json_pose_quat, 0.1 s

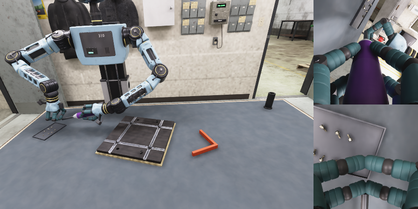R 344 -252 39, -1 -13 -99, -100 6 0, 0, tips 19 -6 107, 19 5 107, -19 5 107, -19 -5 107. L 361 -72 87, -9 -96 -26, 46 -27 84, 11, tips 20 12 130, 19 -14 130, -19 -8 128, -19 8 129. Base. Camera 1162 385 548, -89 -4 -46, -2 100 -5
{"right": {"position": [0.344, -0.252, 0.039], "rotation": [0.047, 0.686, -0.725, 0.044], "gripper": 0.000, "thumb": [0.019, -0.006, 0.107], "index": [0.019, 0.005, 0.107], "middle": [-0.019, 0.005, 0.107], "ring": [-0.019, -0.005, 0.107]}, "left": {"position": [0.361, -0.072, 0.087], "rotation": [0.583, 0.775, 0.164, -0.180], "gripper": 0.011, "thumb": [0.020, 0.012, 0.130], "index": [0.019, -0.014, 0.130], "middle": [-0.019, -0.008, 0.128], "ring": [-0.019, 0.008, 0.129]}, "base": [0.000, 0.000, 0.000]}

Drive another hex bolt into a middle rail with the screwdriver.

{"right": {"position": [0.345, -0.250, 0.039], "gripper": 0.001, "thumb": [0.019, -0.001, 0.103], "index": [0.019, -0.003, 0.100], "middle": [-0.019, -0.003, 0.100], "ring": [-0.019, 0.004, 0.100]}, "left": {"rotation": [0.583, 0.775, 0.163, -0.180], "gripper": 0.000, "thumb": [0.019, 0.000, 0.124], "index": [0.018, 0.007, 0.120], "middle": [-0.019, 0.008, 0.120], "ring": [-0.019, -0.007, 0.121]}}
